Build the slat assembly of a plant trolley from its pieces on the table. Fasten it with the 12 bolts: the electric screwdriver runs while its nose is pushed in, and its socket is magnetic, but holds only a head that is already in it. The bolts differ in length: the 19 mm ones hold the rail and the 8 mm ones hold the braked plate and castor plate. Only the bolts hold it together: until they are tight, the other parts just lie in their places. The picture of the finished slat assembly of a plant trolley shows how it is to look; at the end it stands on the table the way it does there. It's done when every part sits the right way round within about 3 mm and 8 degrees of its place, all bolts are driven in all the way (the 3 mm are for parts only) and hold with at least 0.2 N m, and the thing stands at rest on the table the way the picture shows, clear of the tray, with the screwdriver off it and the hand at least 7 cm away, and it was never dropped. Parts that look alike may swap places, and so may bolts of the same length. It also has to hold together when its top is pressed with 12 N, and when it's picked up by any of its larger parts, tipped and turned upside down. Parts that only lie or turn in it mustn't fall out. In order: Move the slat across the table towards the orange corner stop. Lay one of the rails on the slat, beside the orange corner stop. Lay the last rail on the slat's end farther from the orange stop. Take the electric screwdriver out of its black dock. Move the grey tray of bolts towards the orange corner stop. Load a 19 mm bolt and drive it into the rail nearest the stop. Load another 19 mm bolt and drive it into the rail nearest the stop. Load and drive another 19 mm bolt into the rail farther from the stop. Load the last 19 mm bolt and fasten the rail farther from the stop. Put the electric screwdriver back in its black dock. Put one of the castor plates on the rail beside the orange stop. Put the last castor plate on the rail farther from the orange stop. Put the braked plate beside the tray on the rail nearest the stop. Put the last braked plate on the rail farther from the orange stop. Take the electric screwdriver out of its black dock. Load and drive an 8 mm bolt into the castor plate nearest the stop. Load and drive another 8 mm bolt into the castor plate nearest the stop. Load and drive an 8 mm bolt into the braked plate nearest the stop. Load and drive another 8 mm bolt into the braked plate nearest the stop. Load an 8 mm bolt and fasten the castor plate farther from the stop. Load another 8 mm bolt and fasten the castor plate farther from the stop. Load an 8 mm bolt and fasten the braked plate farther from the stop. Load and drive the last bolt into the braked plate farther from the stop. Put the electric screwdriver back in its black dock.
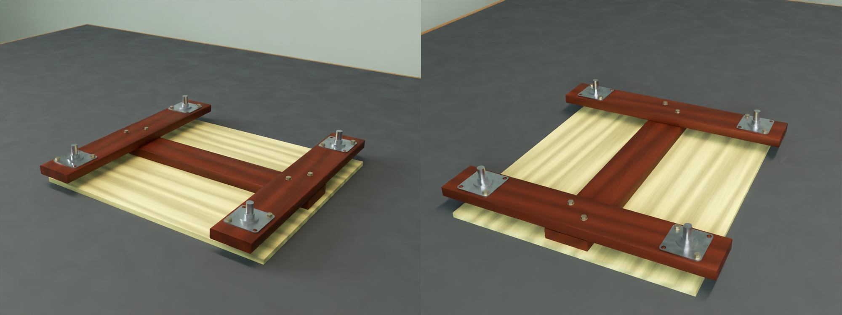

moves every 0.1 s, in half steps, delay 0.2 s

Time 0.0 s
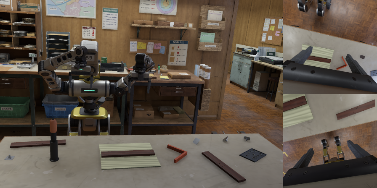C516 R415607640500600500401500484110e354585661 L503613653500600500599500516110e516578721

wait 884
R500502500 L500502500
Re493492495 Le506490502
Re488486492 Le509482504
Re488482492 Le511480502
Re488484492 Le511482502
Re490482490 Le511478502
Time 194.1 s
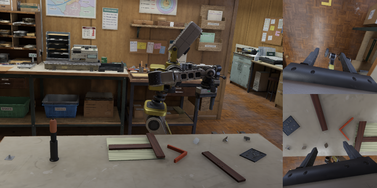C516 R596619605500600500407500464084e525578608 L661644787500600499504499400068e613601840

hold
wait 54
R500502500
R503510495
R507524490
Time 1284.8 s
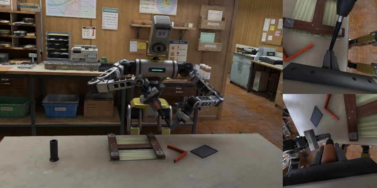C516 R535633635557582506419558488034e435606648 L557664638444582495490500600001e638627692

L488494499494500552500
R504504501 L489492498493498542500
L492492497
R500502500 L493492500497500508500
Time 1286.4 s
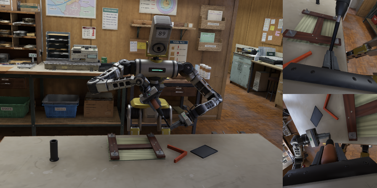C516 R534632635557582507419558488034e434605648 L556664637419558492490500600001e640631702

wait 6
L500498500499500502515
L500500500501500503514
hold
L503500502
R500496500 L508494503
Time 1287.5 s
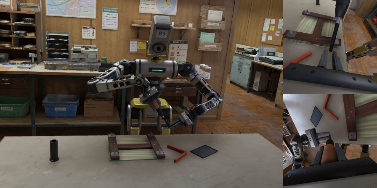C516 R534632635557582507419557488034e435605648 L556664637418557492490500600015e640631702

R494494498 L512488503
R484492499499500502500 L518484502
R465492498500502507500 L521484502
R445494496498502513500 L519488501
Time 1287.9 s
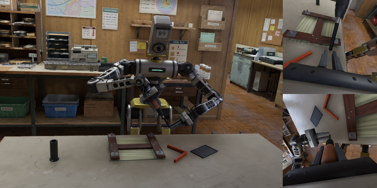C516 R533632635557582507419557488034e434605648 L557662638418557492490500600015e641630703

R423498496496500519500 L512492501
R406502496498500525500
R396504499498500528500
R392504502498500528500
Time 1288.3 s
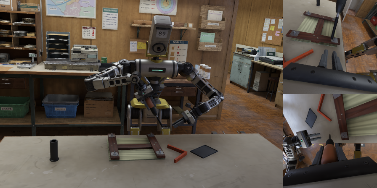C516 R522631634549587505414549488034e428601652 L561660638418557492490500599015e643628704

R391504503498500528500
R390506505497500529500
R393506504497500529500
R396506504497500529500
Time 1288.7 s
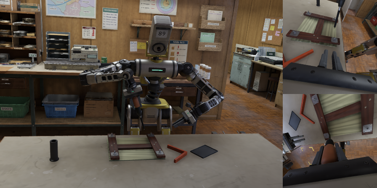C516 R500632635531595504406531488034e418596660 L561660638418557492490500600015e643628704

R402506501496500527500
R415504500499500523500
R435502499499500519500
R456502497499500512500
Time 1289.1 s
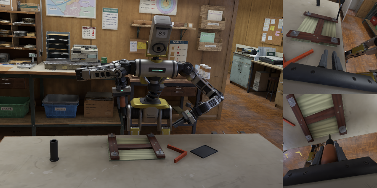C516 R478634635511599501401511487034e410591671 L561660638418557492490500600015e643628704

R475502498500500507500
hold
hold
hold
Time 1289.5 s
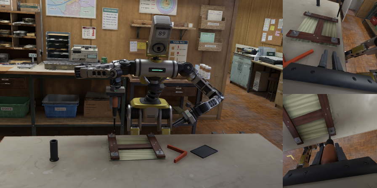C516 R467634635501600501401501487034e408590675 L561660638418557492490500600015e643628704

hold
hold
hold
hold
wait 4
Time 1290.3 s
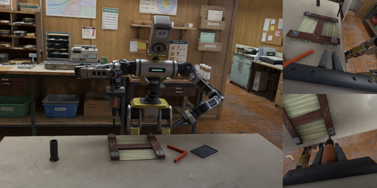C516 R467634635500600501401500487034e408590675 L561660638418557492490500600015e643628704

hold
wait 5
R500500500
R501504498
R501512498
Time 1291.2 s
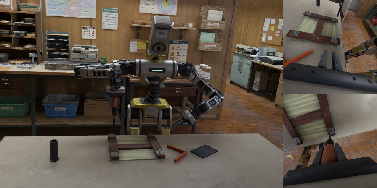C516 R467634635500600501401500487034e408590675 L561660638418557492490500600015e643628704

R501522498
R501524498
R503520499
R504514498
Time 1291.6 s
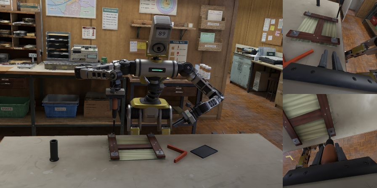C516 R467638635500600501401500487034e408591675 L561660638418557492490500600015e643628704

R503508499e501496498
R501506498 Le496504502
hold
R500506500 L500502500
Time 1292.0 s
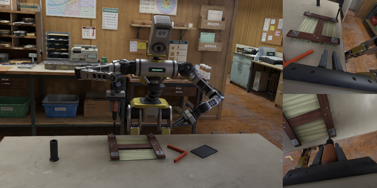C516 R468641634500600501401500487034e408591675 L561659638418557492490500600015e643628704

hold
hold
L500500500
hold
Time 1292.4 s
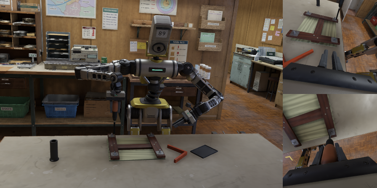C516 R468641634500600501401500487034e408591675 L561660638418557492490500600015e642628705

hold
hold
R499502502
R498498503
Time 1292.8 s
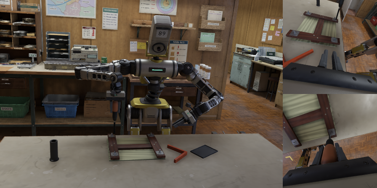C516 R468641634500600500401500487034e408591675 L561660638418557492490500600015e643628705

hold
R498502503
R499504502
R499506502
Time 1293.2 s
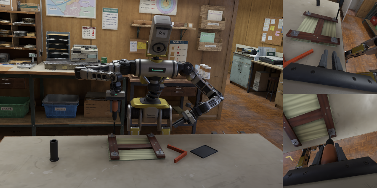C516 R468641635501600500401501487034e408591675 L561660638418557492490500600015e643628705

hold
R500506500
hold
hold
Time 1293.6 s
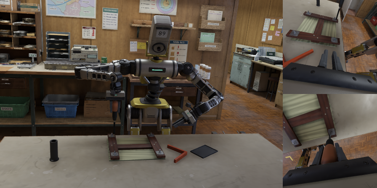C516 R468641635501600500401501487034e408591675 L561660638418557492490500600015e643628705

R499504502
hold
hold
R501500503
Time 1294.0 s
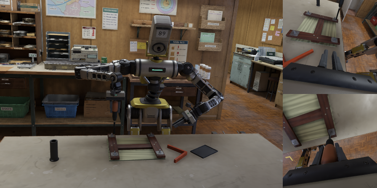C516 R468641635500600500401500487034e408591675 L561660638418557492490500600015e643628705

R501494503
R501496503
R500500500
R499502502
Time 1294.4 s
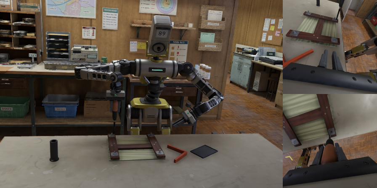C516 R468641635500600501401500487034e408591675 L561660638418557492490500600015e643628705

R499504502
hold
hold
R500504500
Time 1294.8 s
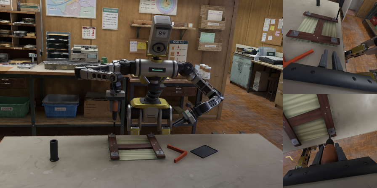C516 R468641635500600501401501487034e408591676 L561660638418557492490500600015e643628705

hold
hold
hold
R500502500
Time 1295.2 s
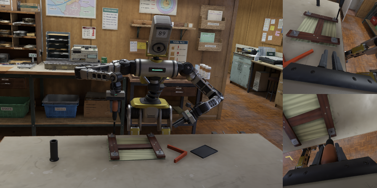C516 R468641635500600501401500487034e408591675 L561660638418557492490500600015e643628705

R501498498
R501496496
R499498497
R500502500
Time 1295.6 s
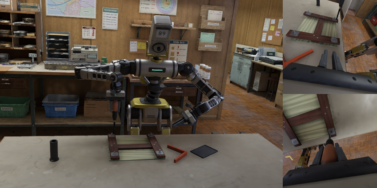C516 R468641635500600501401500487034e408591675 L561660638418557492490500600015e643628705

R500504500
R501504498
hold
hold
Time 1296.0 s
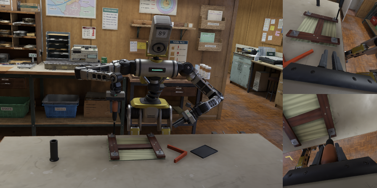C516 R468641635500600501401500487034e408591675 L561660638418557492490500600015e643628705

hold
hold
hold
hold
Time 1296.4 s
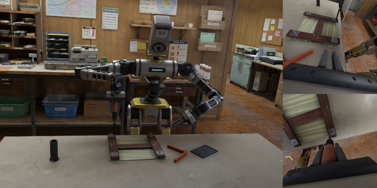C516 R468642635500600501401500487034e408591675 L561660638418557492490500600015e643628705

R500498500498500499500
hold
hold
hold
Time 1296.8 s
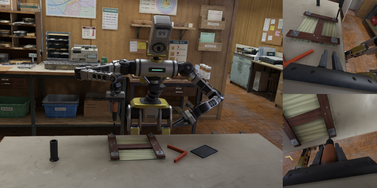C516 R468642635500600501401500487034e408591675 L561660638418557492490500600015e643628705

hold
hold
hold
hold
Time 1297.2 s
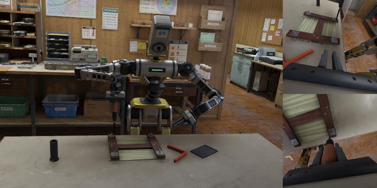C516 R468642635500600501401500487034e408591675 L561660638418557492490500600015e643628705

hold
hold
hold
hold
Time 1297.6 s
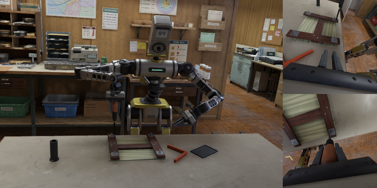C516 R468642635500600501401500487034e408591675 L561660638418557492490500600015e643628705

hold
hold
hold
hold
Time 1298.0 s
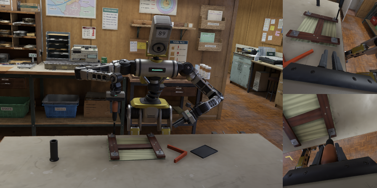C516 R468642635500600501401500487034e408591675 L561660638418557492490500600015e643628705

hold
hold
hold
hold
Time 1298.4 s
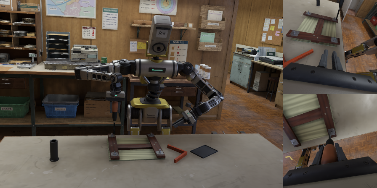C516 R468642635500600501401500487034e408591675 L561660638418557492490500600015e643628705

hold
hold
hold
hold
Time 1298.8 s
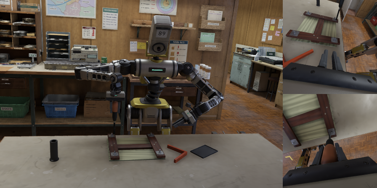C516 R468642635500600501401500487034e408591675 L561660638418557492490500600015e643628705

hold
hold
hold
hold
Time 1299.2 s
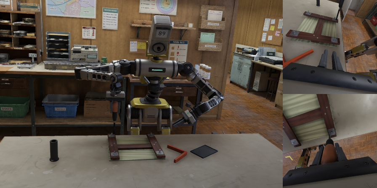C516 R468642635500600501401500487034e408591675 L561660638418557492490500600015e643628705

hold
hold
hold
hold
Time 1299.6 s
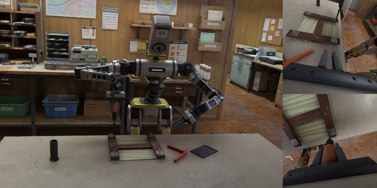C516 R468642635500600501401500487034e408591675 L561660638418557492490500600015e643628705

hold
hold
hold
hold
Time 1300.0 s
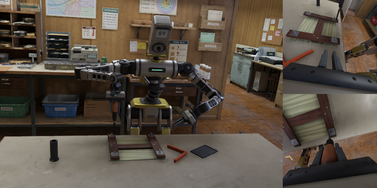C516 R468642635500600501401500487034e408591675 L561660638418557492490500600015e643628705

hold
L500500500498500499497
R500500500 L494500498499498497500
R500502500 L483498496502496497495
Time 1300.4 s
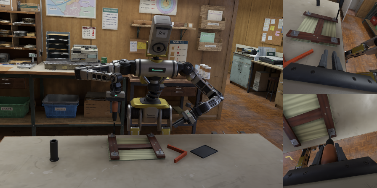C516 R468642635500600501401500487034e408591675 L561660638418557492490500600015e643628705

R500506500 L465492491503490492500
R500508500 L447490486503484488495
R500510500 L430492482506480485500
R500510500 L419496476505476482500
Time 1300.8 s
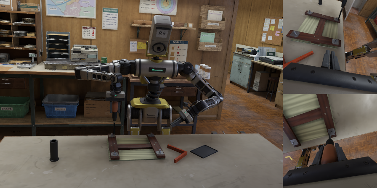C516 R468642635500600501401500487034e408591675 L555659637422561488485499599000e641629702

L413504475506474480500
R500508500 L409512477506474480500
R500508500 L408526478506474480500
L410538480506474480500
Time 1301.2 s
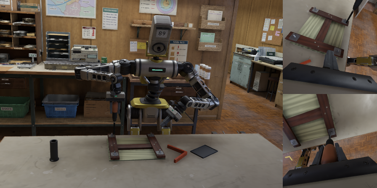C516 R468643635500600501401500487034e408591675 L538659632433571479468498595000e631634690

R500508500 L413546479506478485500
L415548476503484488500
L424552477503490492500
R498508499 L438554482
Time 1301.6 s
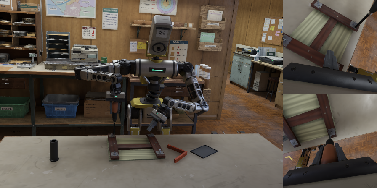C516 R468643635500600501401500487034e408591675 L518667628447580472453499588000e610640679

L455552488501498498500
R500508500 L470548491
L485540494
L495530497
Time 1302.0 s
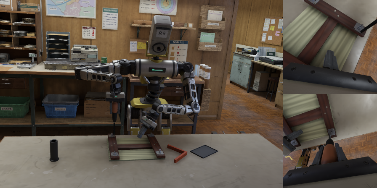C516 R468643635501600501401501487034e408591675 L506678624450582472450500586000e596642676

R501508498 L501520498
L503514499
L503508499
R502508501 L500506500
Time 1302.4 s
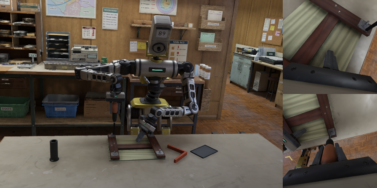C516 R468643635500600501401500487034e408592675 L505683624450582471450500586000e593643677

hold
R501510498
hold
hold
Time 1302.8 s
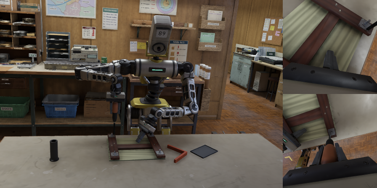C516 R468643635500600501401500487034e408592675 L505684624450582471450500586000e593643677

R500508500
hold
hold
hold
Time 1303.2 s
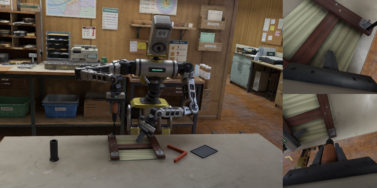C516 R468643635500600501401500487034e408592675 L505684624450582471450500586000e593643678

hold
hold
hold
R500508500
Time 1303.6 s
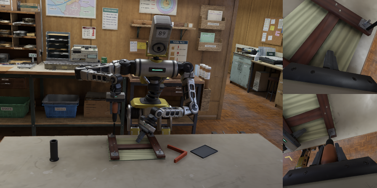C516 R468643635500600501401500487034e408592675 L505684624450582471450500586000e593643678

hold
hold
hold
R501508498
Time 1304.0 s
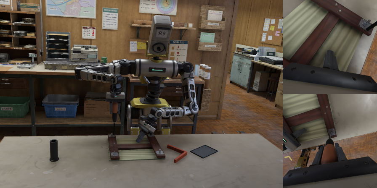C516 R468644635500600501401500486034e408592675 L505684624450582471450500586000e593643678

hold
hold
hold
R500510500
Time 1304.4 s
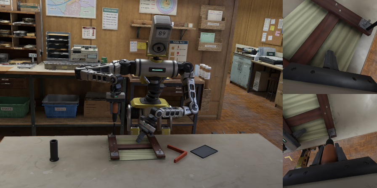C516 R468644635500600501401500487034e408592675 L505684624450582471450500586000e593643678

hold
R501510498
hold
hold
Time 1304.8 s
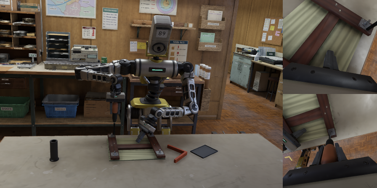C516 R468644635500600501401500487034e408592675 L505684624450582471450500586000e593643678

hold
R500512500
hold
R500510500
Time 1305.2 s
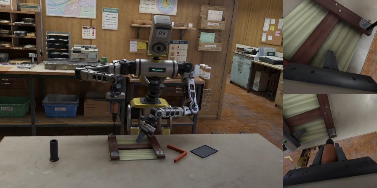C516 R468644635500600501401500487034e408592675 L505684624450582471450500586000e593643678

hold
hold
hold
hold
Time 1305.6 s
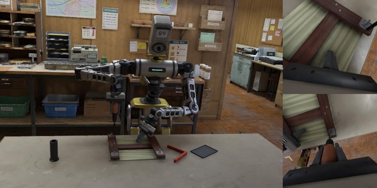C516 R468644635500600501401500487034e408592675 L505684624450582471450500586000e593643678

hold
R500512500
hold
hold
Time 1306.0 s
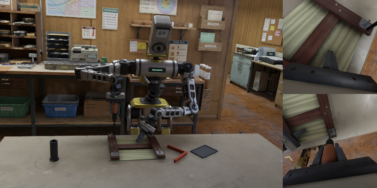C516 R468644635500600501401500487034e408592675 L505684624450582471450500586000e593643678

hold
hold
hold
hold
